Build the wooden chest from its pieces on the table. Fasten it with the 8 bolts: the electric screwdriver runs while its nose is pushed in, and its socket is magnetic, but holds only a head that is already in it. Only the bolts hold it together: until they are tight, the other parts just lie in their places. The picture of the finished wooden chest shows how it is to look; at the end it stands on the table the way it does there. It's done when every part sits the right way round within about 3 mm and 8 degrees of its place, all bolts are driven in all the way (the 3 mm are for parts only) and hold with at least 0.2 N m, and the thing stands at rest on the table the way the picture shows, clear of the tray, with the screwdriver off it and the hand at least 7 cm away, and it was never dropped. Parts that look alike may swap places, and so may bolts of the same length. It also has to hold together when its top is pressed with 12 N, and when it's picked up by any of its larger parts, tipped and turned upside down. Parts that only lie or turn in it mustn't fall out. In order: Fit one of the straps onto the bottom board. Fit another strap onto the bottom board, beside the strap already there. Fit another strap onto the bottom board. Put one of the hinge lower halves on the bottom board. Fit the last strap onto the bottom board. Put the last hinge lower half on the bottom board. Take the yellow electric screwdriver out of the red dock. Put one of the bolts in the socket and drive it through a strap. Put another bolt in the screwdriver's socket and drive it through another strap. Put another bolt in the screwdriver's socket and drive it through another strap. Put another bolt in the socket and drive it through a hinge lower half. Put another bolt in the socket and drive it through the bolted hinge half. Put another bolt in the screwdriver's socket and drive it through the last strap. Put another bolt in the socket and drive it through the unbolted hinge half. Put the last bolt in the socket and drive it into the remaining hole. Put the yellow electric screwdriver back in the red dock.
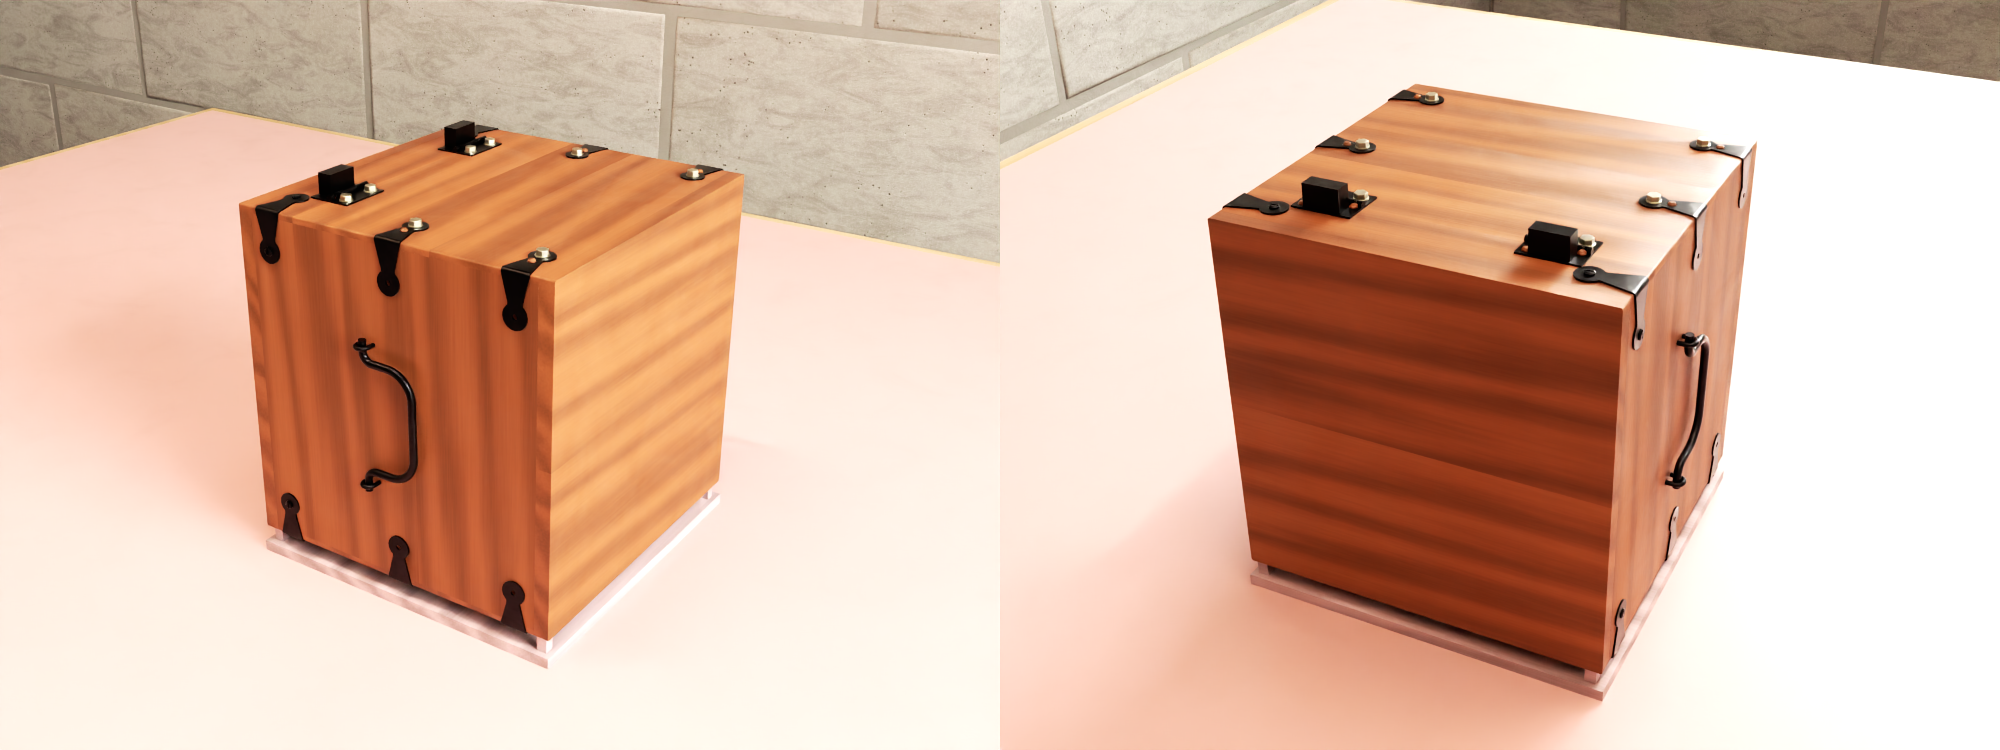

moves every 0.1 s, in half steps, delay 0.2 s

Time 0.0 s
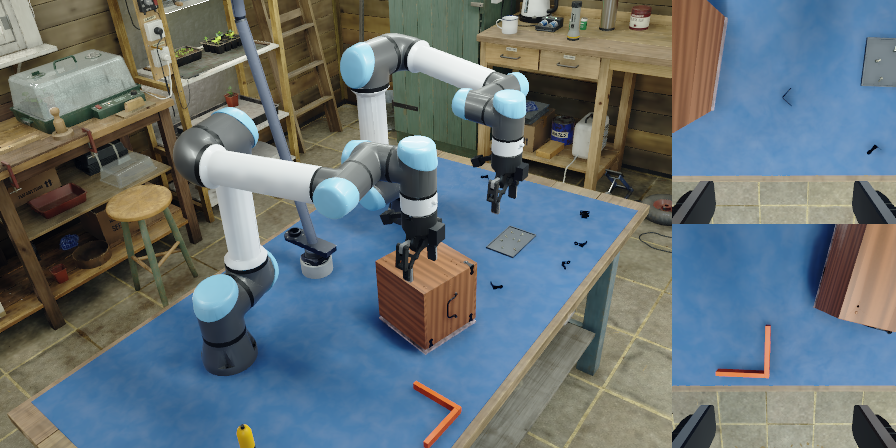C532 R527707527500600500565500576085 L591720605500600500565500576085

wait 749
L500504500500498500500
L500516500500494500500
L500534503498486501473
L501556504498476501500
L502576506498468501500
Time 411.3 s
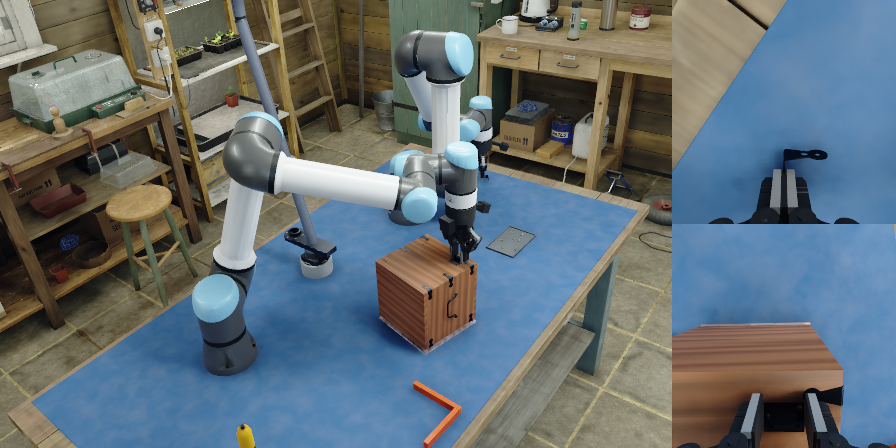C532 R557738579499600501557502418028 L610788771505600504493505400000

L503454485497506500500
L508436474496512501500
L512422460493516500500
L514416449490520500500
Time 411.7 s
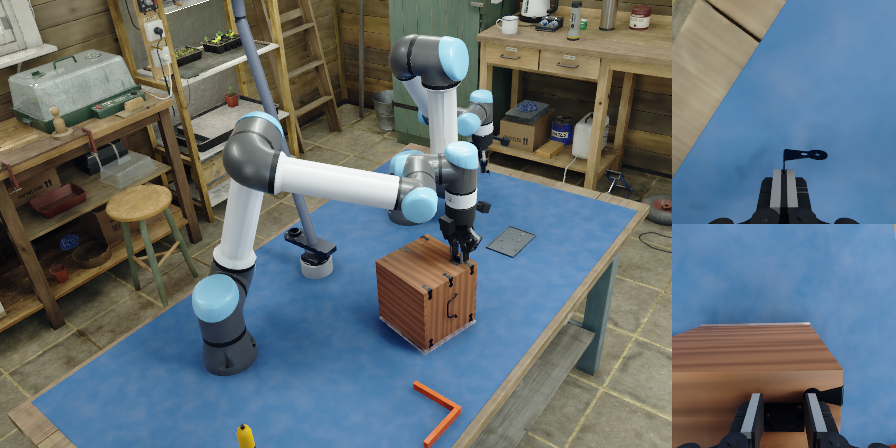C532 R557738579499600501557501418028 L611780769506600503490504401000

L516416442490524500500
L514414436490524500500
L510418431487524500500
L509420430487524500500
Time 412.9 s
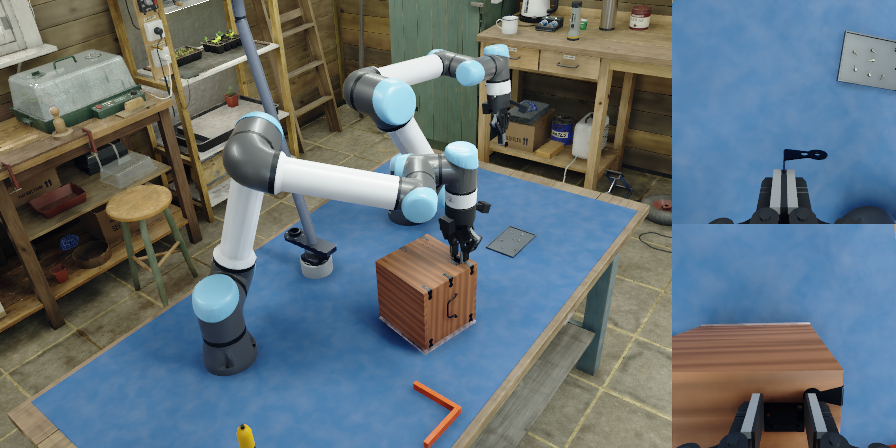C532 R557738579499600501557501418028 L616731724506598482443489419000

L491452403488522494500
L486456403488522494500
L483460402488524494500
R500496500 L482464401488524494500
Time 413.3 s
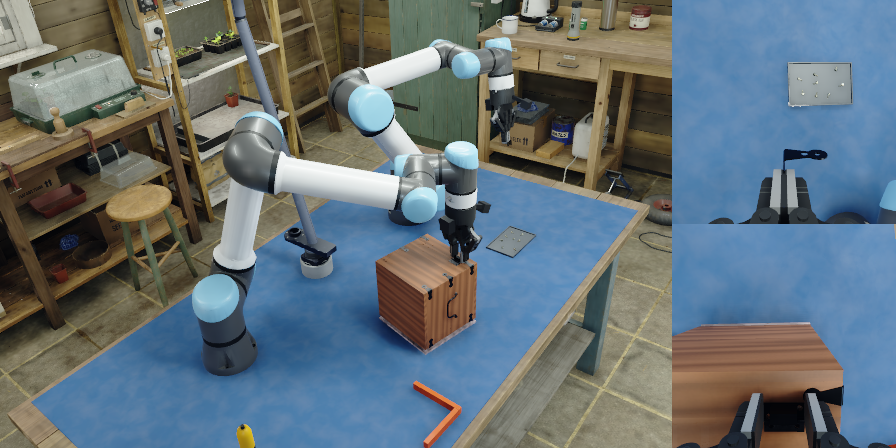C532 R557738579499600501557501418028 L614720703507596474429487431000

R500490500 L479468397488522494500
R501480502503502500500 L476472400488522491500
R505472506506504501500 L473476399488522491500
R513462517517508502500 L471482399488522491500
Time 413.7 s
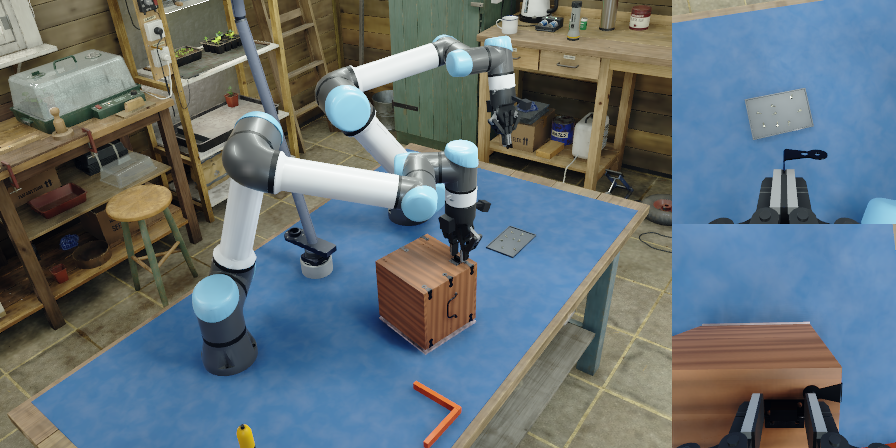C532 R557736579499600502557502418028 L609712681506594466418486445000

R520456530526514505497 L467486397490522490500
R529452541539520508500 L461492396489522489500
R537450552549526511500 L458496399489522489500
R541450557555528513500 L453502405489522489500
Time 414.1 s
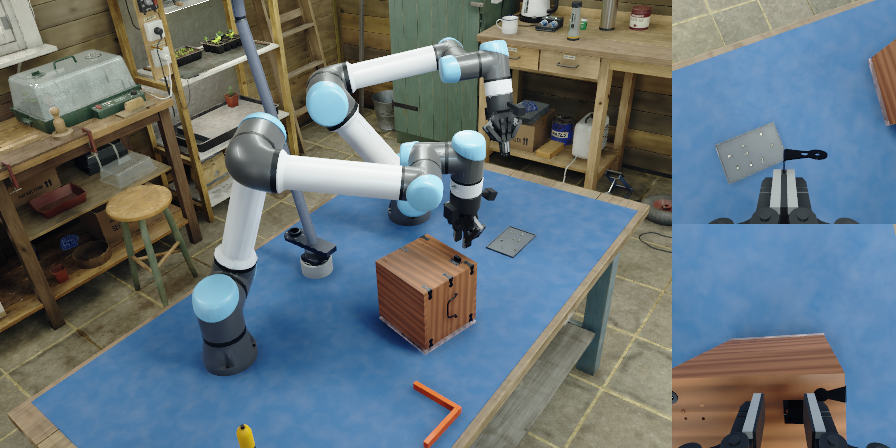C532 R560728584498599516550515415025 L602709660507591460409489460000

R543450560558528516500 L448508409489522489500
R545450562559526521500 L438514416487522487500
R543450560558526523500 L432520424489520489500
R538456549551522521500 L433522438489518489500
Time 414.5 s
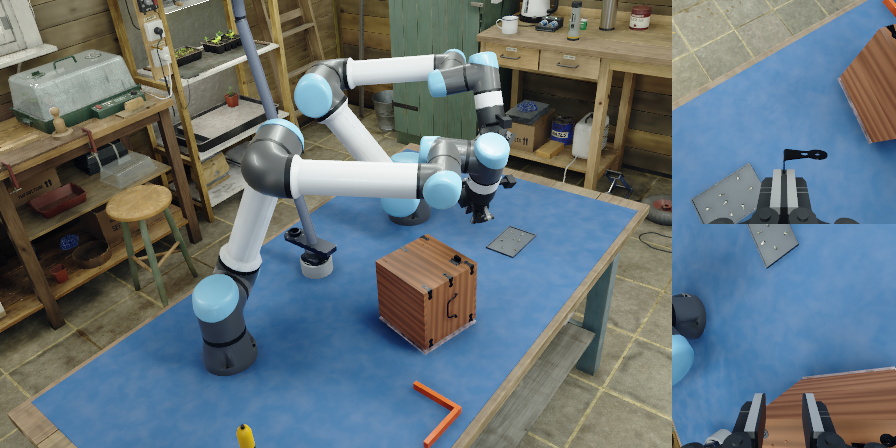C532 R569717597495585553529552419025 L592710640507588453403495476000

R530466542543516517500 L441522452490516490500
R520480535533510513500 L456518468492512493500
R512494529522506509500 L473512481495506496500
R506506528 L487506490497504500500
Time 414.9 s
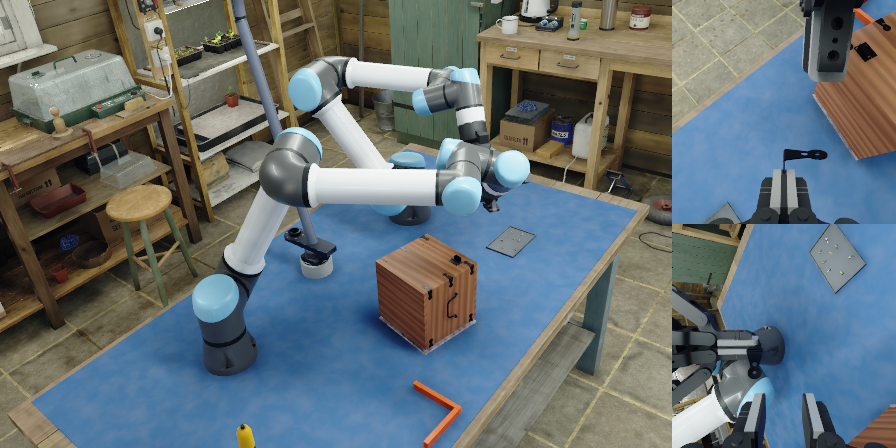C532 R576708607494562578509578438025 L578714628507584446401501489000

R500516530
R498520530
R498520527
R499514521
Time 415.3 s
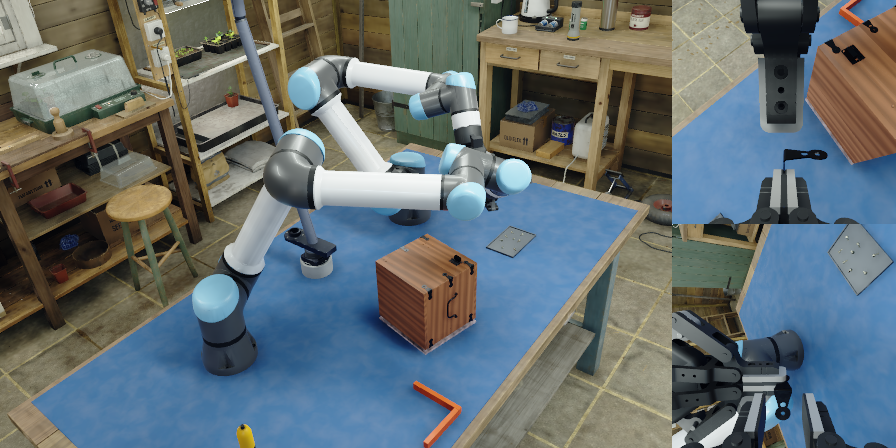C532 R577710614493557582506582444025 L576715626507583445400502491000

R499510516
R500504507
R500502503
hold
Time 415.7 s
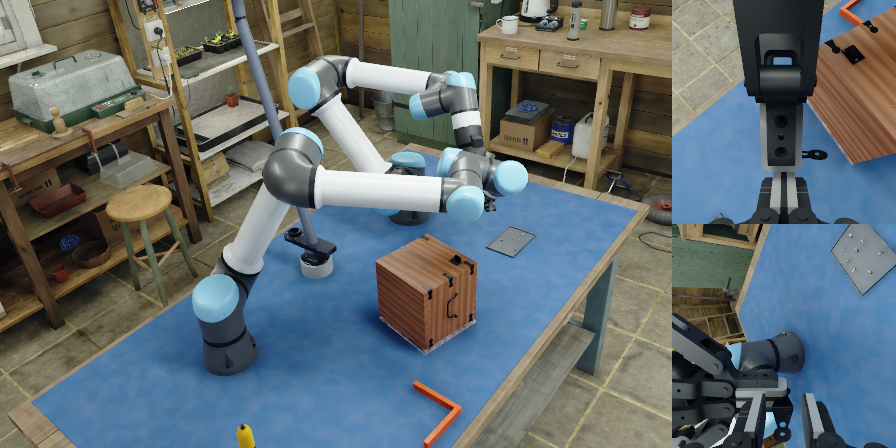C532 R577713618494557582506582444025 L576715626506583445400502491000

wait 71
R498500501
R498502501500500500486
R498500501
hold
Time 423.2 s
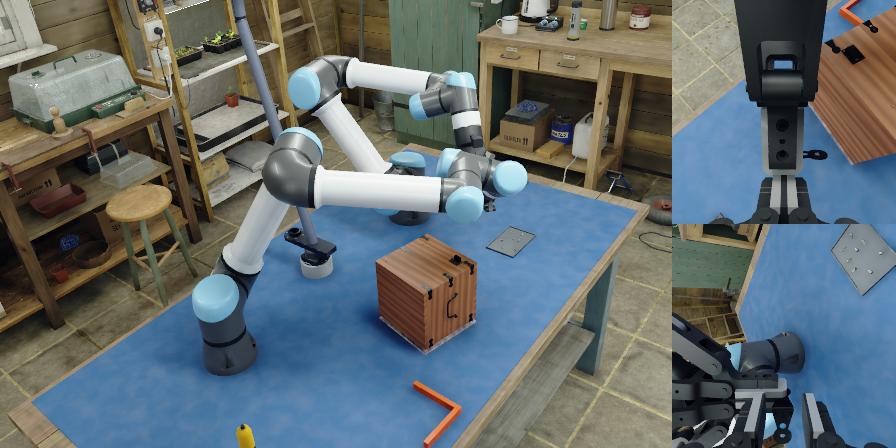C532 R577713618494557582506582444025 L576715626507583445400502491000

hold
hold
R500500500500500500496
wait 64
L500500500500500500514
L500500500500500500507
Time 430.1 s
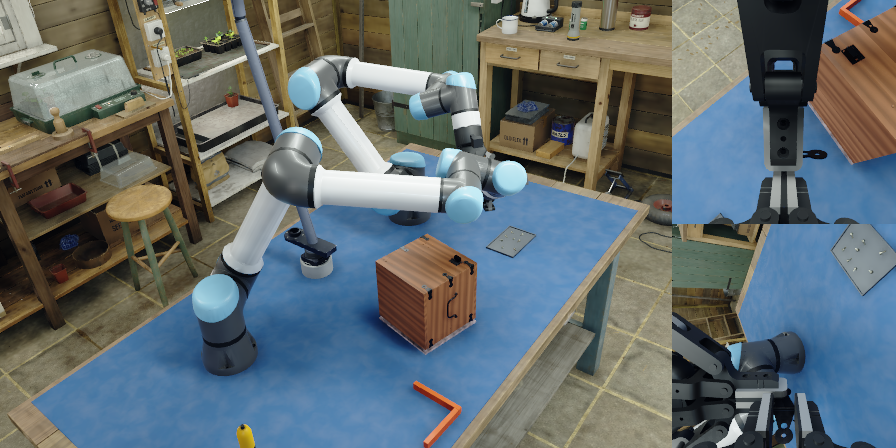C532 R577713618494557582506582444014 L576715626506583445400502491000

hold
hold
hold
hold
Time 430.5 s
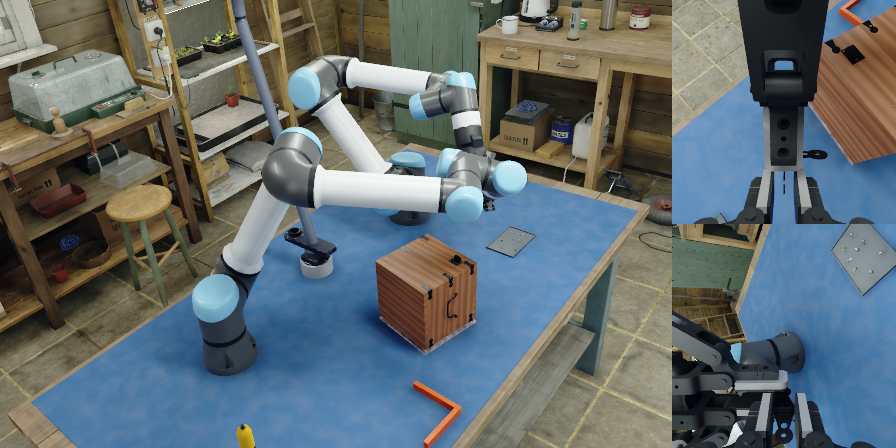C532 R577713618494557582506582444014 L576715626506583445400502491013

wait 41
R500502500 L501498502
R500504497 L498494504
R499506496 L499486508
R493508490498496494500 L499476516
R482512486495490486500 L500464523500500500513
R465514481490482477500 L503450528502500499500
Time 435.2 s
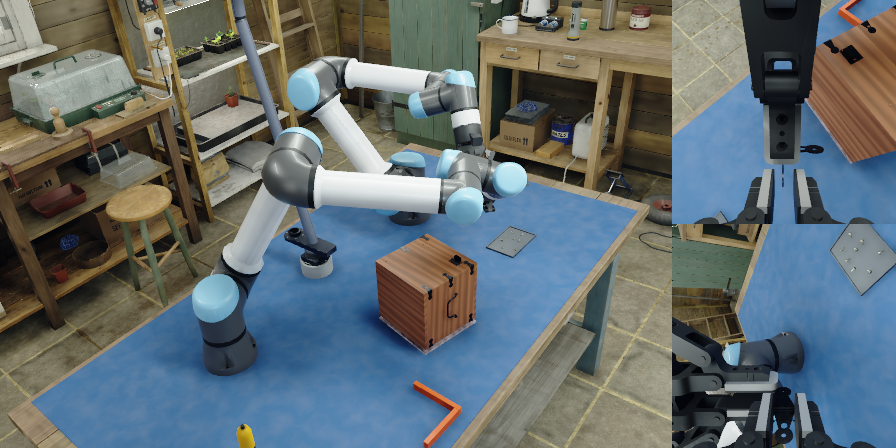C532 R577714617494557582506582444014 L576714627507583445400502491013

R450516478484472467500 L513440533503500500500
R437514473480464457500 L523430540504500502500
R428512472478458454500 L532430546506500501500
R423510468476452453500 L544434554506502501500
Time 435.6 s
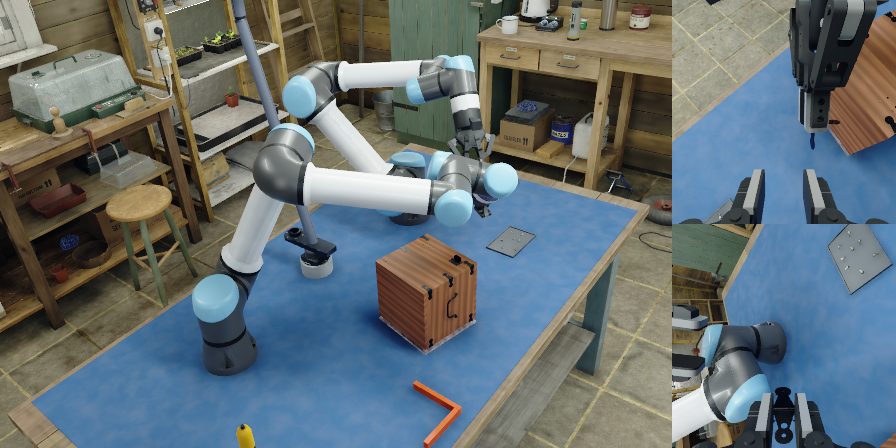C532 R569717614493563578528576441014 L577704633507583445400503491026

R423508468476450455500 L552446561
R424510470474448459500 L559462568
R424510473475446461500 L565478571
R423510471475444464500 L567494575500500503500
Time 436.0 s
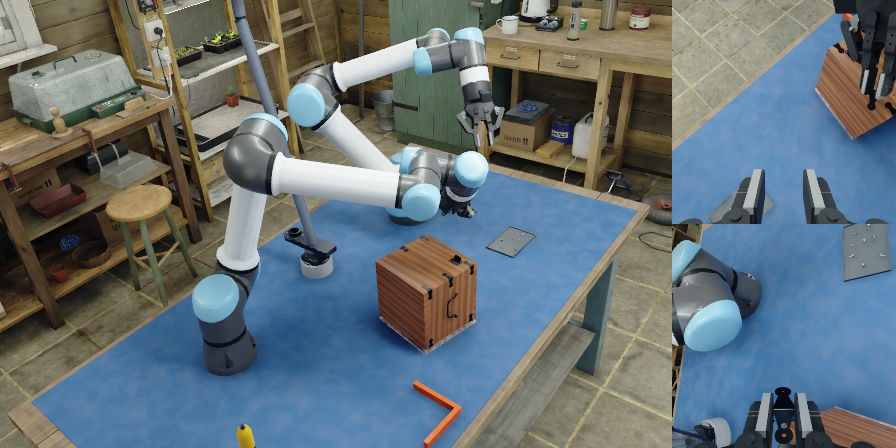C532 R553719607494576564570549448014 L585690644507585447400503491026

R422508471474444467500 L564508574
R424508473475442471500 L556520563498500501500
R424508473477440473500 L543522550497500500500
R423510471476438475500 L528520534
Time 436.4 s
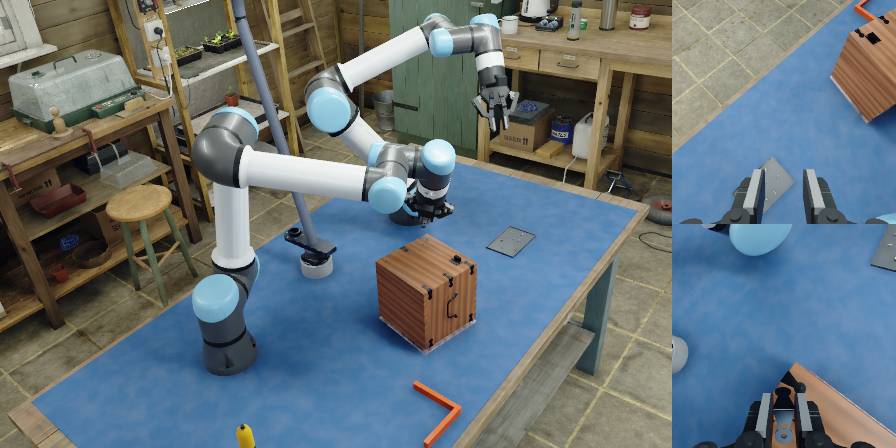C532 R536722601494588547596518477014 L599688660506584446400502491026

R422510471476438478500 L517512519500500500500
R425510472477438483500 L509508508
R432510474477442487500
R445516477480452490500
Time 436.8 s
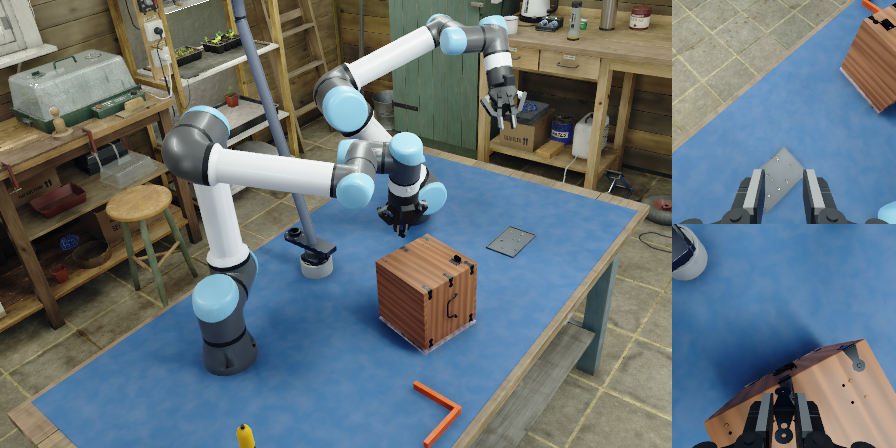C532 R519724594495596529598498521014 L606691668506583445400502491026

R459522483485464494500
R479528489490480497500
R492526493496490498500
R499520496
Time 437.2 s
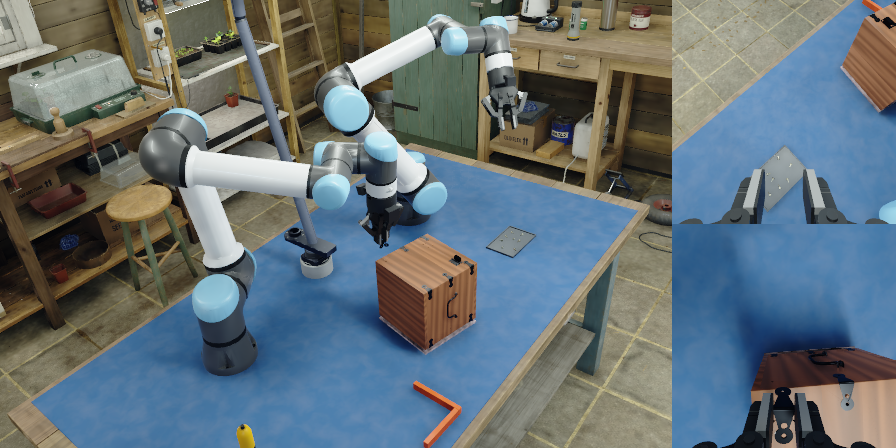C532 R507728589496599514583496555014 L606692668506583445400502491026

R500512497
hold
hold
hold
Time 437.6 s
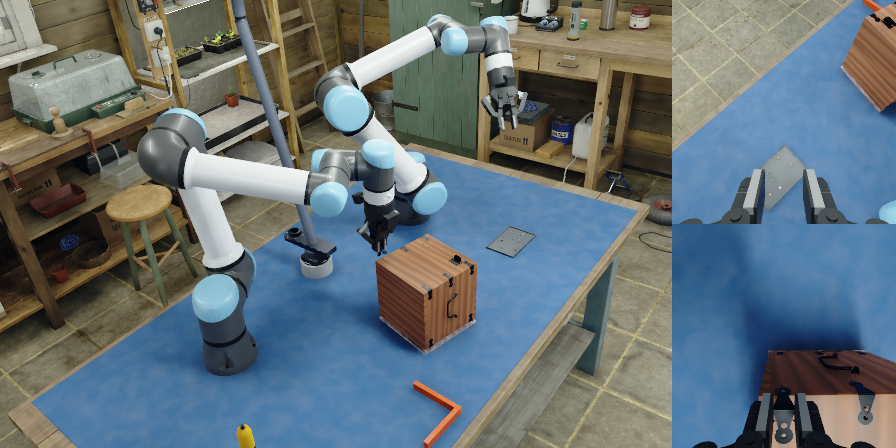C532 R506732588496599512581496559014 L606692668506583445400502491026

R500500500
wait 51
R500502500
R502506499
R502510499497500500500
R502516499
R502518499
